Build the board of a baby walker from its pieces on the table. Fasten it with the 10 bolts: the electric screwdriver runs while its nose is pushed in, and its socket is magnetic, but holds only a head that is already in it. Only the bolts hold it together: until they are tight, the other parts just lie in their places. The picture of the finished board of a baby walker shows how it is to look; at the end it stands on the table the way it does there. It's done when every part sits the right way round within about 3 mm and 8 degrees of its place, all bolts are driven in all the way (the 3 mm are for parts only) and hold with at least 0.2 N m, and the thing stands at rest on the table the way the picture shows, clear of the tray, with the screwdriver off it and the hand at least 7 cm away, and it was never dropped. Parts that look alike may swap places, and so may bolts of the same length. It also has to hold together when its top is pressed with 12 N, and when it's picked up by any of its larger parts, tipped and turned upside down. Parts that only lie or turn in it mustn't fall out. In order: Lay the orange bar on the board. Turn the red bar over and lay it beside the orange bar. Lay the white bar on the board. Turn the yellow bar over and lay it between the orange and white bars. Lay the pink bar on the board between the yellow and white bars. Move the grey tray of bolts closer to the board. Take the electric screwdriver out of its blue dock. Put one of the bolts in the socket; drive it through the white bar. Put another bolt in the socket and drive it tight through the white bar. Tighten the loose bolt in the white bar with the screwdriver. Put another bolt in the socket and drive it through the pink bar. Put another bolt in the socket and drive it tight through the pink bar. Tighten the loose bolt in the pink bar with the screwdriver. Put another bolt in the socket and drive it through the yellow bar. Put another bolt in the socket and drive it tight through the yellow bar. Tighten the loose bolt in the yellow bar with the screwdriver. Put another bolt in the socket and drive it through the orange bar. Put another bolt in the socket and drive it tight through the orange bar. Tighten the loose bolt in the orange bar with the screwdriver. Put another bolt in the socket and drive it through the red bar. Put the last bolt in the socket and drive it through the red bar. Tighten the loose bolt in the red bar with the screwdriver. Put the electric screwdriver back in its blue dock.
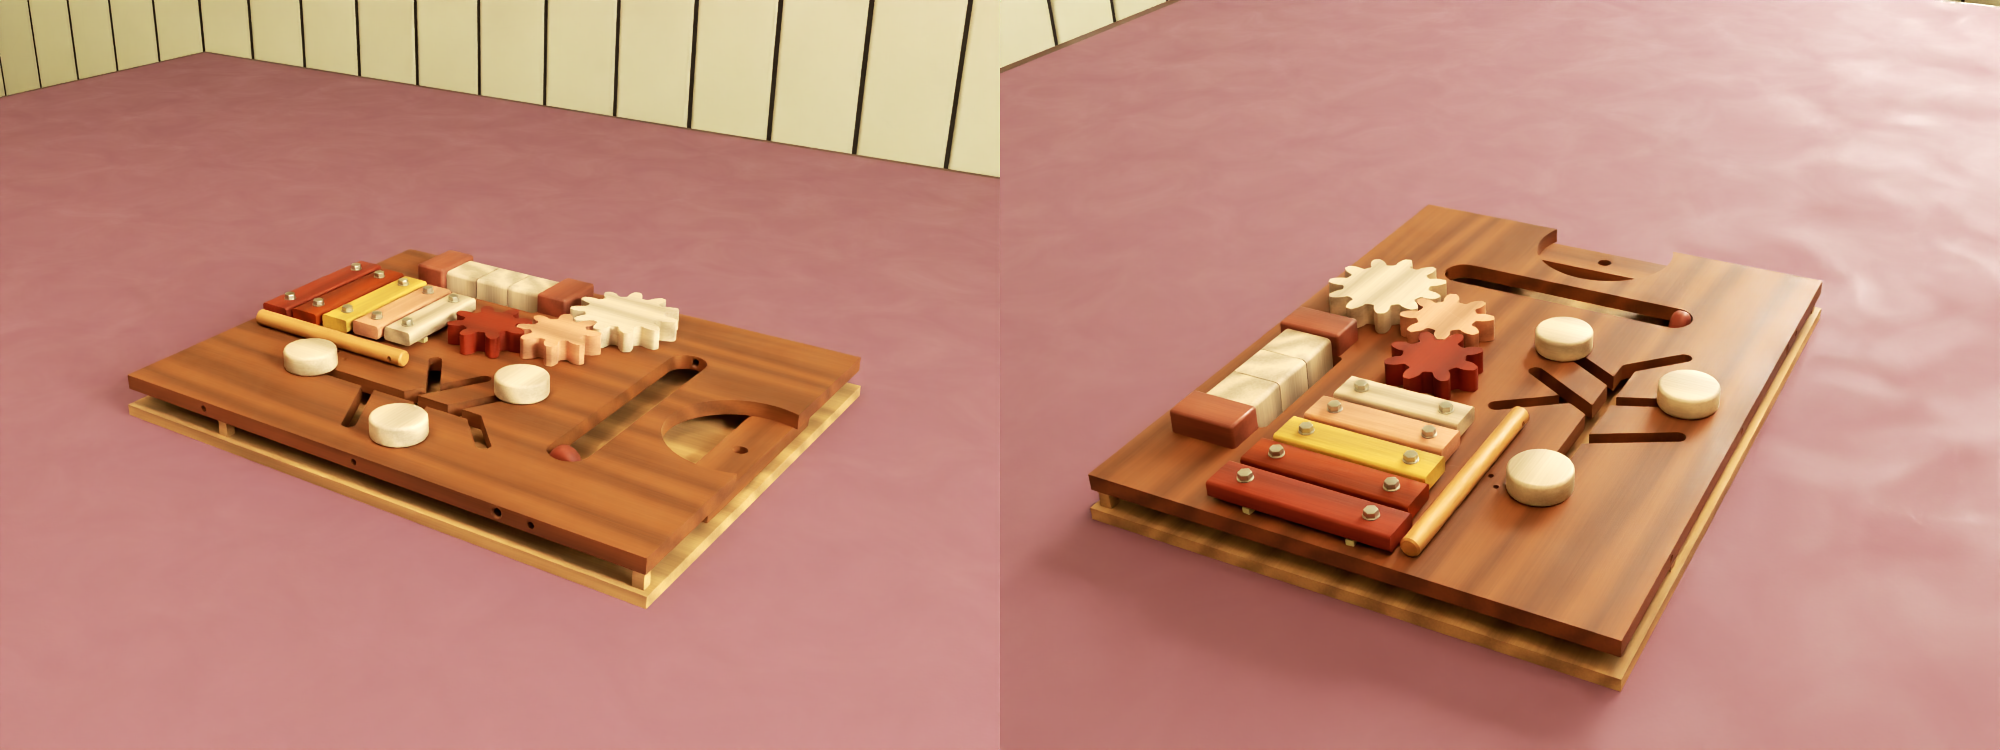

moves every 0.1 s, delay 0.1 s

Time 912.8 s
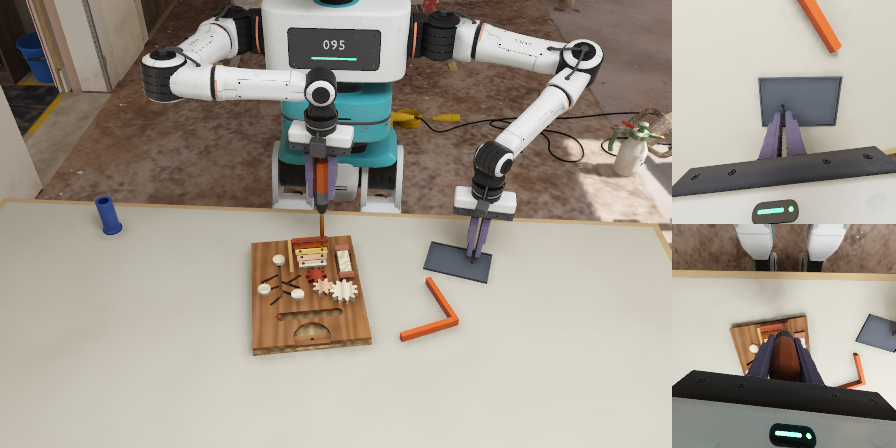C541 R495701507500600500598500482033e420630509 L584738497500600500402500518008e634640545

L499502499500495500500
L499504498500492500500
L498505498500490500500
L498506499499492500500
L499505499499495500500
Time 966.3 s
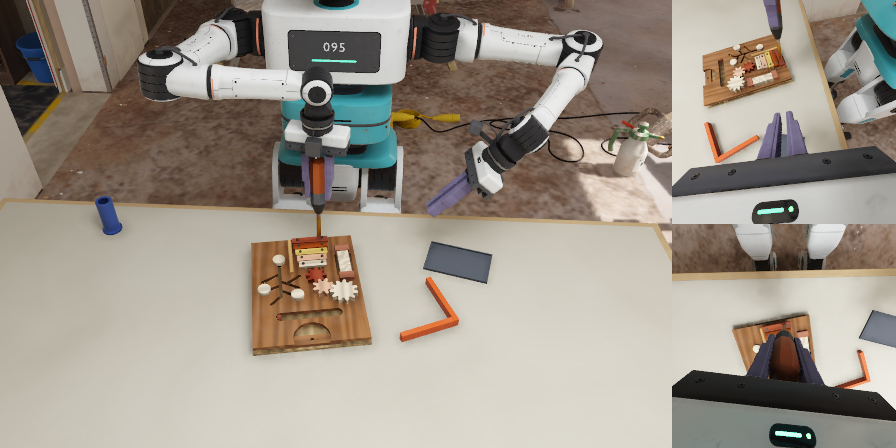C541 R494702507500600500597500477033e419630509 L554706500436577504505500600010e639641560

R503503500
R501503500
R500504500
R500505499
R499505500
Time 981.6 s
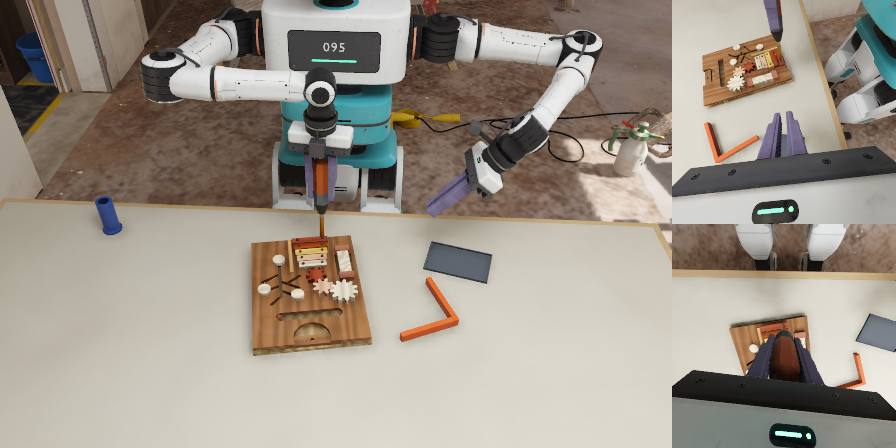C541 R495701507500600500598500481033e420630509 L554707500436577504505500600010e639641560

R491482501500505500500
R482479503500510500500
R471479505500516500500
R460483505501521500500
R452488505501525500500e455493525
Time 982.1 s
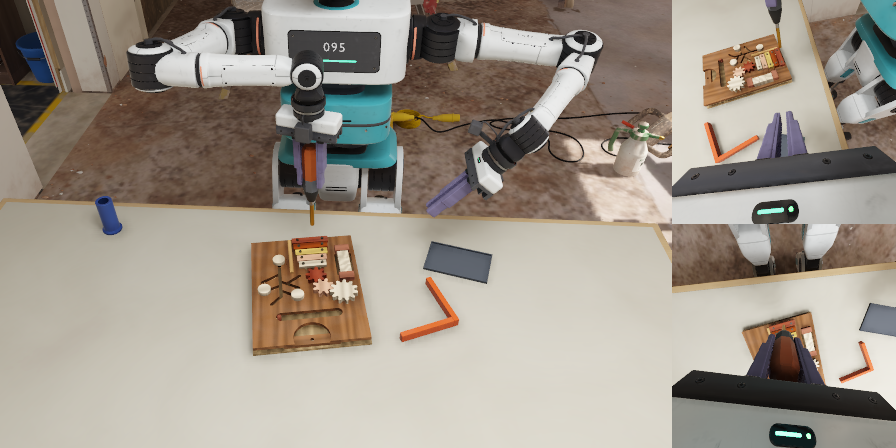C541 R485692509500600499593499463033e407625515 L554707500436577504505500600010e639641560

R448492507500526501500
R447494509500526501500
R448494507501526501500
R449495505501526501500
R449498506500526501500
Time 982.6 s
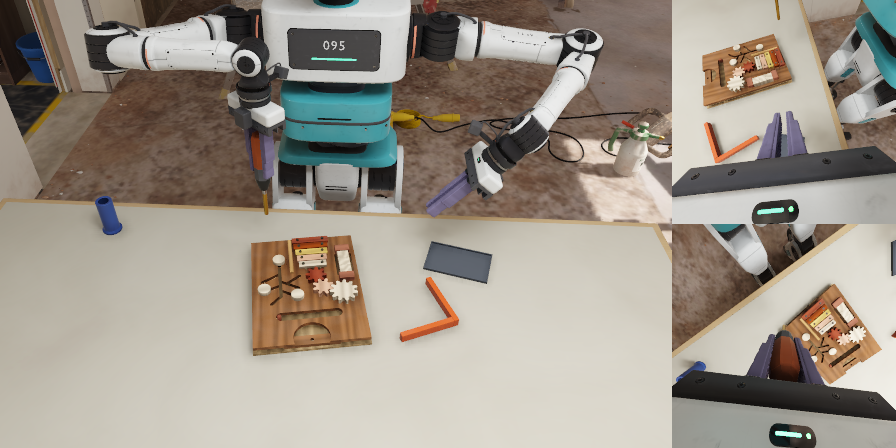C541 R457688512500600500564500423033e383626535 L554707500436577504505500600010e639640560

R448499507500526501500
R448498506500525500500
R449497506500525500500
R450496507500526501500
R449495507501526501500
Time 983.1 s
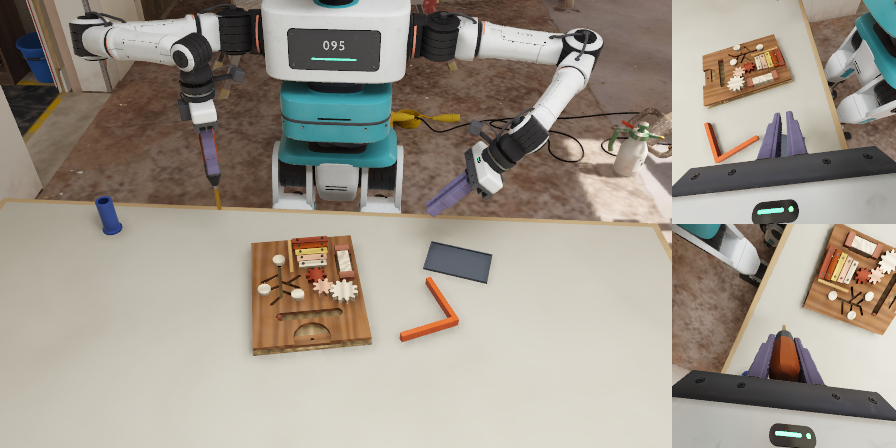C541 R429688516501600500520500402033e368632562 L554706500436577504505500600010e639640560

R447496506501526501500
R446497505500526501500
R446497505500526501500
R447497505500526501500
R449496506500525501500e500510526
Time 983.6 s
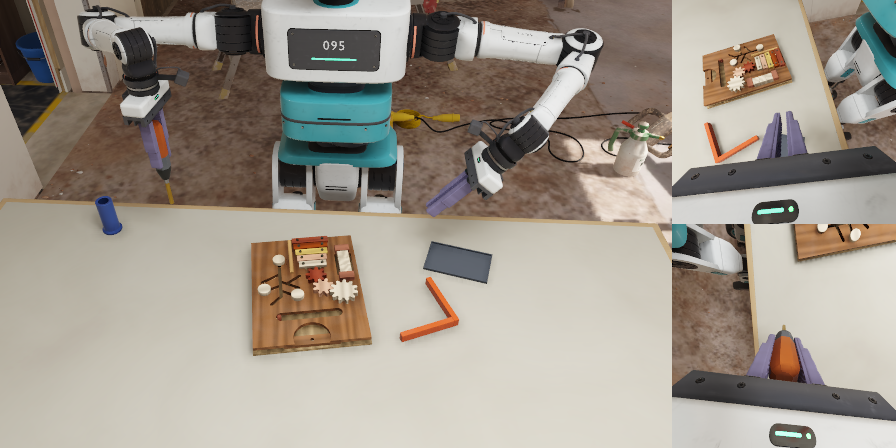C541 R400686519500600500471500404033e365637584 L554706500436577504505500600010e639640560

R449495507500525501500
R449495507500526501500
R450498507500525501500
R455502505500523501500e501505510
R462507502500519501500 Le500497500
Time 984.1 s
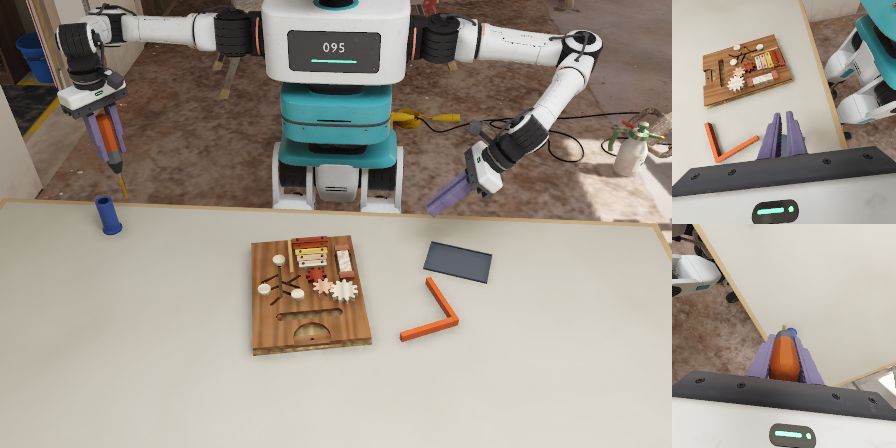C541 R373685522500600500430500429033e366641594 L554706500436577503505500600010e639642560

R474514501500513501500e501504505
R484522501500508501500 Le500497500
R493527501e501506506
R499527500 Le500496500
R502527501e501505506
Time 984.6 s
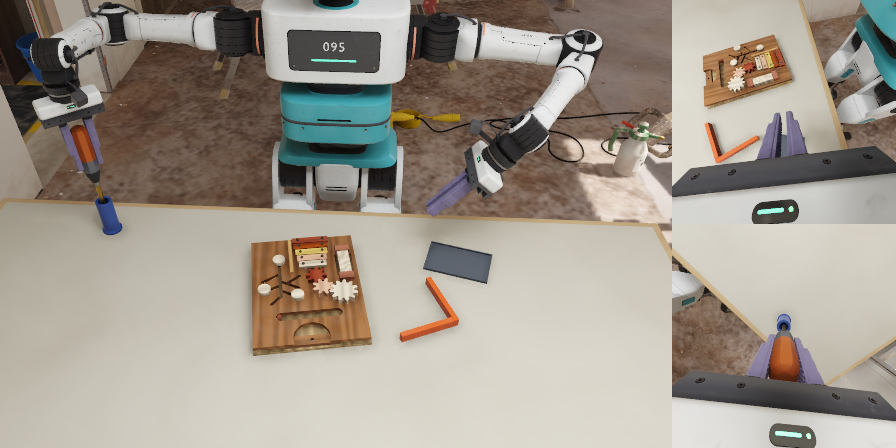C541 R362697523500600501418501443033e366641598 L554707500436577504505500600010e639642560

R502522500 Le500496500
R501519501e501505503
R500512499 Le500496500
R500509500e500505501
R501505500 Le500497500
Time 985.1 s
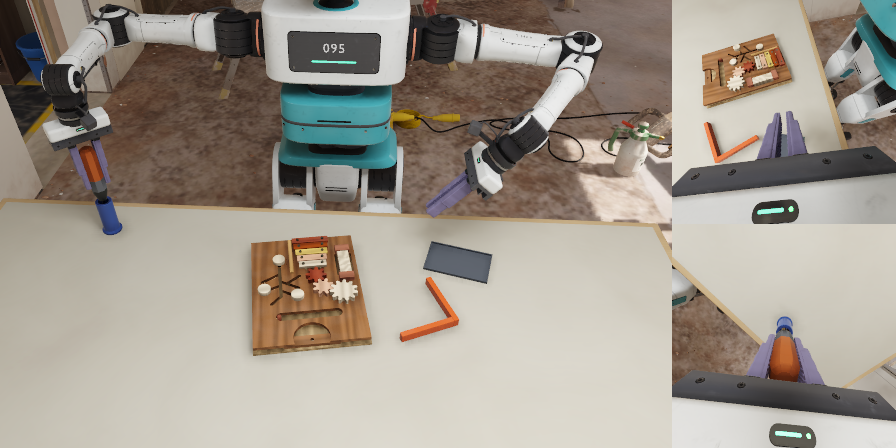C541 R363707523500600501418500443033e367641598 L554706500436577504505500600010e639641560

R501505501e501504502
R500503500
R500503500
hold
hold
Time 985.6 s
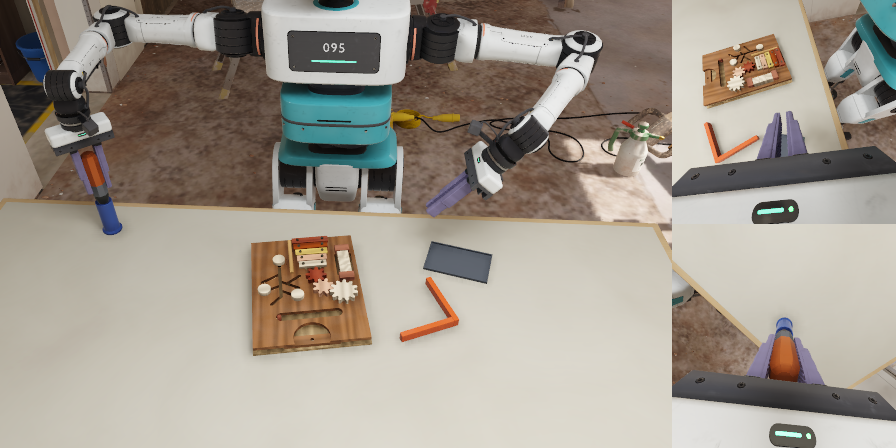C541 R363710523500600500418500443033e367642599 L554707500436577504505500600010e639641560

R500499500
hold
hold
hold
hold
hold
R500500500500500500523
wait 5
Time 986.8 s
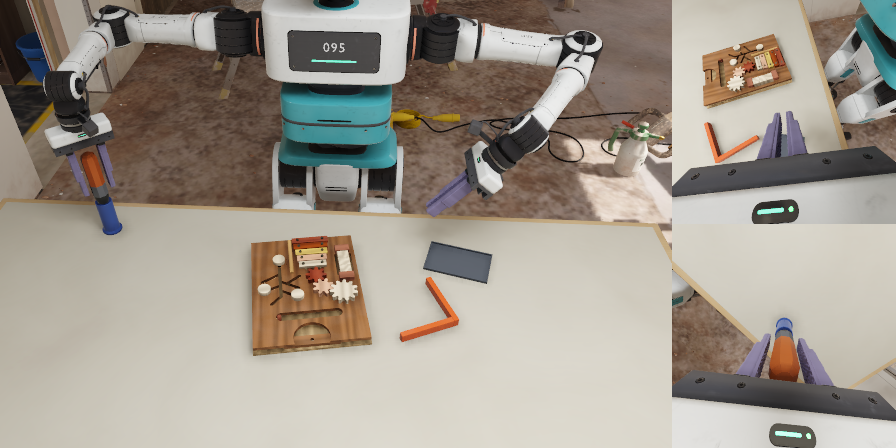C541 R363710523500600501418500443056e367642598 L554707500436577504505500600010e639641560

hold
R500497500
R500493500
R500486500
R499480501
R500474501
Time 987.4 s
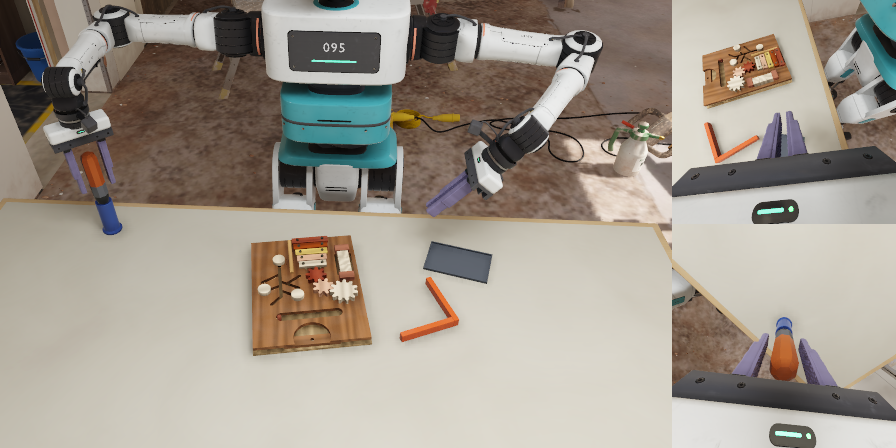C541 R363706523500600500418500443056e367642598 L554707500436577504505500600010e639641560

R501470501
R501467500
R500467499500500500500
R500470499
R501474500
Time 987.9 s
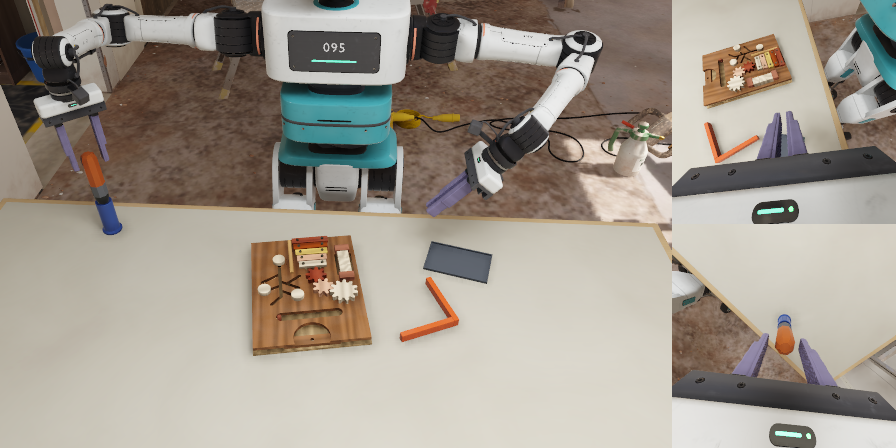C541 R363689523500600500418500443056e366641596 L554707500436577504505500600010e639641560

R500480500
R499487501
R499494501
hold
hold
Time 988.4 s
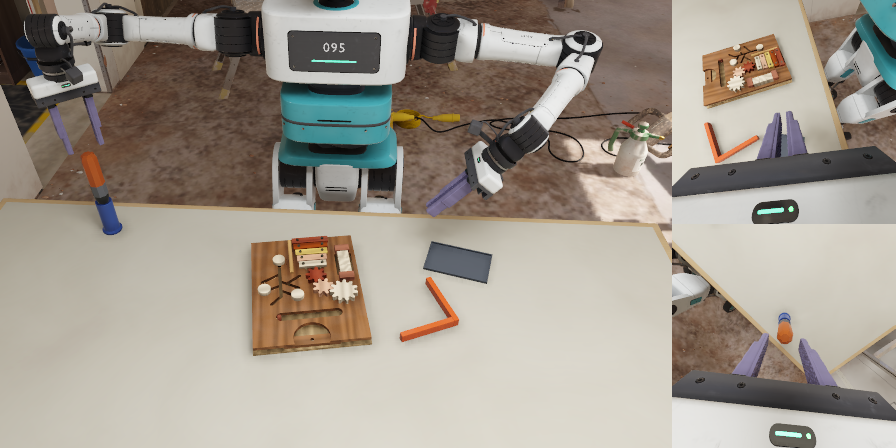C541 R363681523500600500418500443056e366641594 L554707500436577504505500600010e639641560

hold
hold
hold
hold
hold
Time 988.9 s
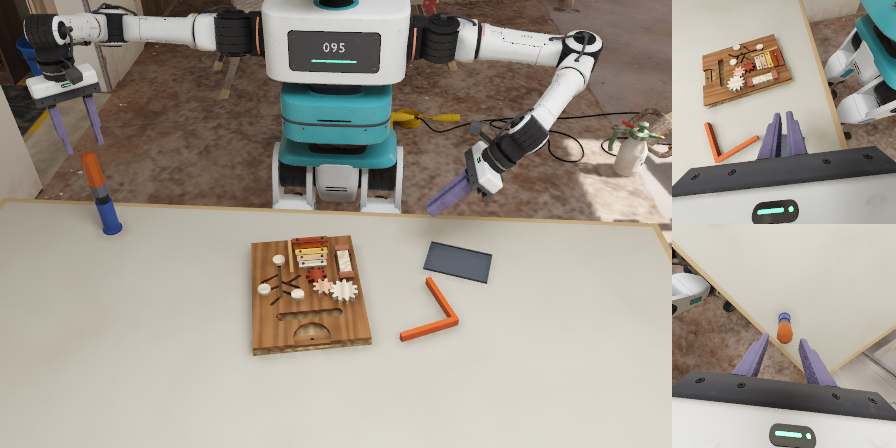C541 R363681523500600500418500443056e366641594 L554707500436577504505500600010e639641560

hold
hold
hold
hold
hold
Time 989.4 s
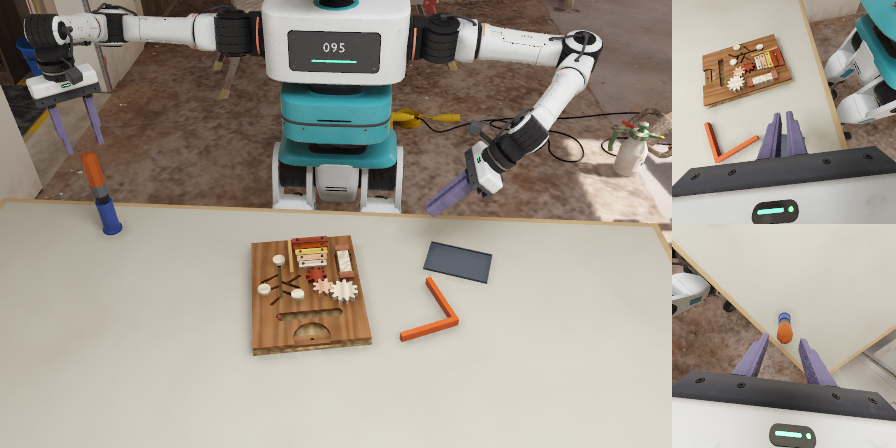C541 R363681523500600500418500443056e366641594 L554707500436577504505500600010e639641560

done
